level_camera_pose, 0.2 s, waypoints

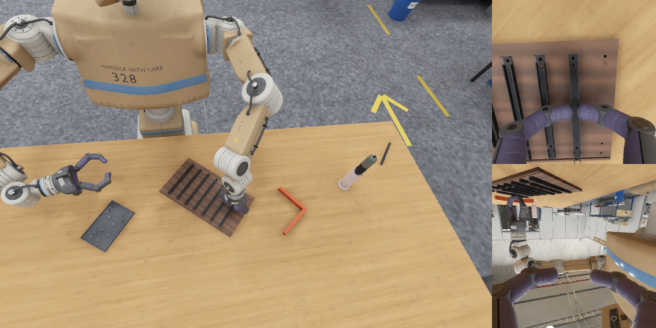R -343 728 375, 89 0 45, -45 0 89, 36, tips 0 -26 130, 0 26 131. L 56 863 310, 2 100 2, 86 -1 -51, 4, tips 0 12 130, 0 -9 130. Base. Camera 1637, 11 86 49, 99 -12 0
R414682344589500545455500589036t500500500i500500500 L514716327502600502586499449004t500500500i500500500 B500500500

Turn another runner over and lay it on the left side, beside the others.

Rt500499500 L514716328502600502586499449000t500495497i500508496
